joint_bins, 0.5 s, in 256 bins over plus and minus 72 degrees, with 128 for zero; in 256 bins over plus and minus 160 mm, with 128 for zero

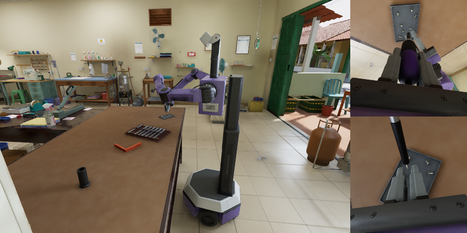R joints 115 45 23 85 18 -60 80, 526 -247 66, 1 72 -69, 100 -1 0, 12. L joints 82 -2 109 65 -64 -98 -42, 527 -160 217, -1 -43 -90, 70 -64 30, 30. Torso joints 707. Base. Camera -65 1325 581, 29 -90 -33, -95 -30 0

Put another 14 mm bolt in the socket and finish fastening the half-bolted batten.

145 104 108 140 111 149 144 46 131 143 129 139 135 119 137 0 130 128 128 128
